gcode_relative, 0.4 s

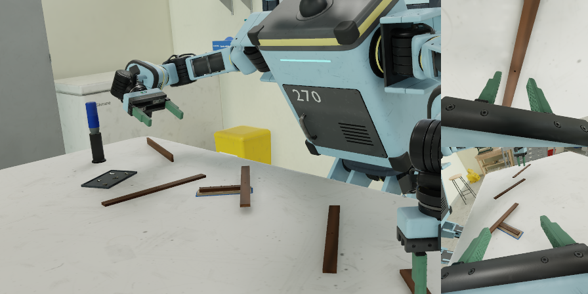R 451 -255 193, 0 93 -37, 100 0 0, 90. L 562 595 52, 0 0 -100, -76 66 0, 46. Base. Camera 1198 947 453, -59 -77 -24, -78 63 -8

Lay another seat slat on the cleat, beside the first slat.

T2 G91 G1 X-1.6 Y0.3 Z-30.7 A0.1 B-0.1 C0.5 S46.4
